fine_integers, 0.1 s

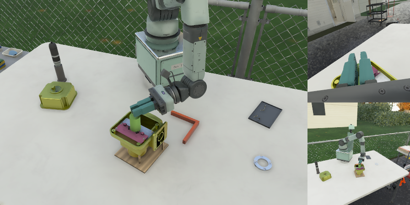R 293 364 214, 99 1 -14, 1 -100 0, 10. Camera 514 995 810, -32 -69 -65, -91 42 0
29296,36450,21437,-23739,-124,-20530,1021

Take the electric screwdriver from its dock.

29265,36473,21439,-23736,-126,-20526,2121
